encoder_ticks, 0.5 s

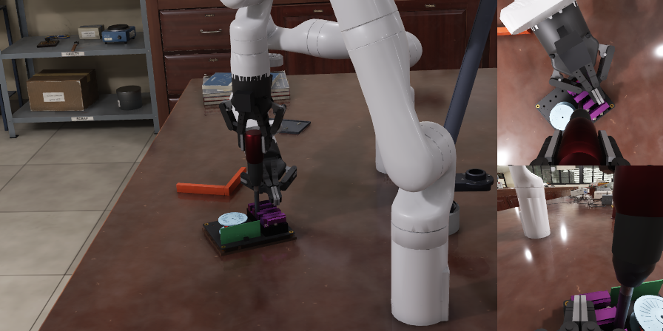R joints -34 87 -61 122 -8 15 117, 327 -6 836, -25 91 -34, 97 26 -1, 0. L joints 29 21 -21 102 7 54 -127, 358 21 968, 2 -8 -100, -97 24 -4, 37. Camera 175 1571 1524, 12 -92 -36, -99 -10 -7
1662,3036,1355,3437,1954,2214,3381,0,2375,2288,1812,3208,2122,2663,600,37

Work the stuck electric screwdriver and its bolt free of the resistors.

1662,3036,1355,3437,1954,2213,3381,0,2371,2283,1810,3215,2119,2653,603,28
